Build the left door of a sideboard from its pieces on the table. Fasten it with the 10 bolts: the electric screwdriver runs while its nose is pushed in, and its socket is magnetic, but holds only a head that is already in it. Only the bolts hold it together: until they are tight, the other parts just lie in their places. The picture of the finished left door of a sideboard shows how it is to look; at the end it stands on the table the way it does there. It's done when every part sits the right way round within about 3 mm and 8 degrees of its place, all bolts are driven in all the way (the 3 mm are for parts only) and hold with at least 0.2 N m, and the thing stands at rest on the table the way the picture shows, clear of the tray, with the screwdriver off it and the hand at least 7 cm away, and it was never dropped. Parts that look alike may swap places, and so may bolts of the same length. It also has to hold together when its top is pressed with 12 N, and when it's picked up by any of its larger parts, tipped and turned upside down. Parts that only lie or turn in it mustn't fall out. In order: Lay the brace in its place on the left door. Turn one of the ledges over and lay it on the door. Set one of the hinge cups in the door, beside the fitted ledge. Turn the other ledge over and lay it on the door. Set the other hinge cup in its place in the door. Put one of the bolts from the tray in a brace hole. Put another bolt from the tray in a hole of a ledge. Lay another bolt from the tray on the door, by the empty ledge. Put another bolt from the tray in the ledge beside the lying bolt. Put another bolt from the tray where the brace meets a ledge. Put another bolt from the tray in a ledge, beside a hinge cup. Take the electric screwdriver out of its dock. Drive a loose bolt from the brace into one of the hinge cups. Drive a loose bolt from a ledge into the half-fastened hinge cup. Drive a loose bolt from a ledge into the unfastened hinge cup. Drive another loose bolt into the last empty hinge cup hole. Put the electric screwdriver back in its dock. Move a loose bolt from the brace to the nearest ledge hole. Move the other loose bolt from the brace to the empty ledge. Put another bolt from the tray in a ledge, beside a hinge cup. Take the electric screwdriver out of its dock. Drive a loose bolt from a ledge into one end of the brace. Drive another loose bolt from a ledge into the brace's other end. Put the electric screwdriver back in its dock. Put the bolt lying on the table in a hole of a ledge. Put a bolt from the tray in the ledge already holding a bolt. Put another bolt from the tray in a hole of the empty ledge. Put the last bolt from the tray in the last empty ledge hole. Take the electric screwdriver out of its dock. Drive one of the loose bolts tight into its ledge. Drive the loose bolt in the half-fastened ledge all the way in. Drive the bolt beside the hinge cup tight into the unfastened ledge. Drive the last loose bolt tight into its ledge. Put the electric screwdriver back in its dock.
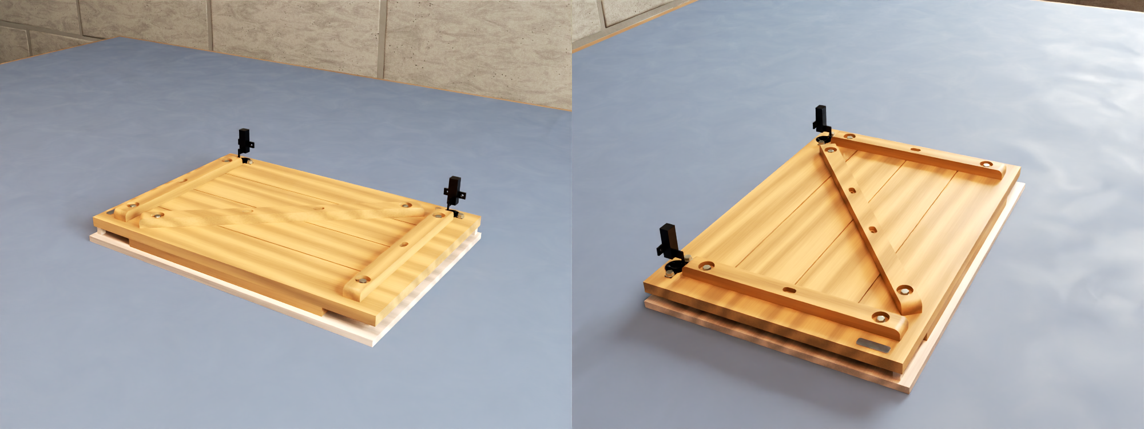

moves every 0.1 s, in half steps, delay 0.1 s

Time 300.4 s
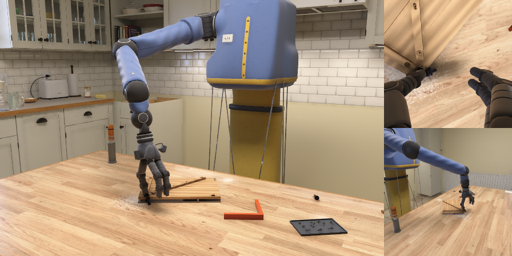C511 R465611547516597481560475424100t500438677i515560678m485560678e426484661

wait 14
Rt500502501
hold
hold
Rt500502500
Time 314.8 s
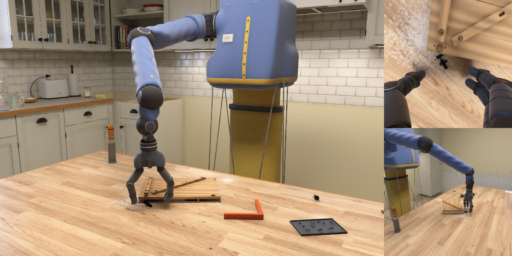C511 R464617545504600498599496514094t500437677i515554678m485553678e447474641

R502502504502488504500t500509500i500488488m500488486
Rt500509500i500487484m500488485
Rt500512493i500489488m500489490
Rt500512489i500490493m500490495
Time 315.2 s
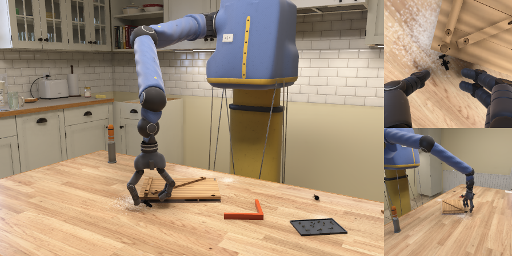C511 R463618546502600500596498526063t500449676i515535664m485534663e450472638

Rt500512485i500491498
Rt500512488i500495500m500495500
Rt500509492i500495500m500495500
Rt500507497
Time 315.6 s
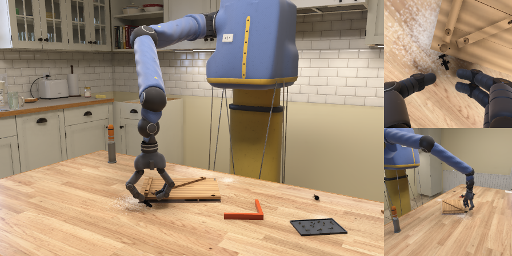C511 R464618545501600500597499526040t500464662i515526660m485526660e451472638

Rt500505500i500497500
Rt500505500
Ri500501500
Rt500505498i500498499m500497499
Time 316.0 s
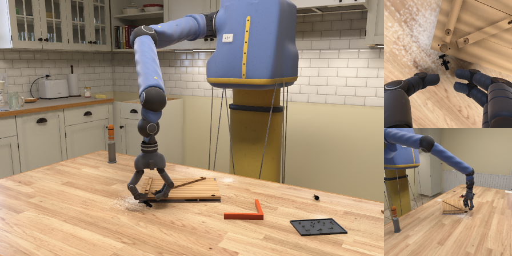C511 R463618545501600500597499526028t500473658i515523660m485523660e451472638

Rt500508497i500494498m500494498
Rt500510496i500492497m500492497
Rt500499502i500501501m500502501
Rt500496503
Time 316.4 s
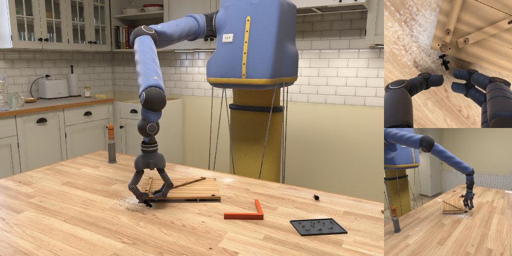C511 R463618545501600500597499526013t500481655i515517658m485517658e451472638

Ri500505502
hold
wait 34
R503500501
R501512502501502502500
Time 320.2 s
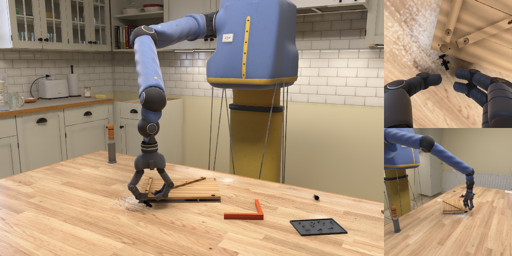C511 R463618545501600500597499526023t500476659i515522660m485522660e451472638

R499522503
R502524504
R501518502
R500514500
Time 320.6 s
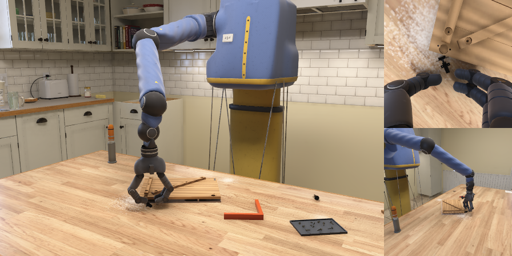C511 R463622546501600501597499525023t500476659i515522660m485522660e453476638

R500512500
R503506501
hold
hold
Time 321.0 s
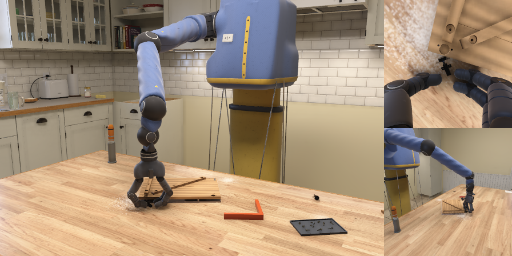C511 R463626545501600501597499525023t500476659i515522660m485522660e454479638

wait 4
R503498501
R503500501
R504502503
R504502503
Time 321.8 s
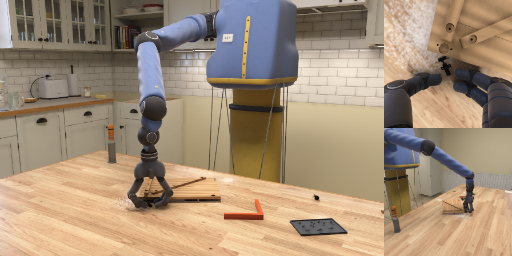C511 R463626545501600501597499525023t500476659i515522660m485522660e455479637

R503502501
R503500501
R504500503
R503496501
hold
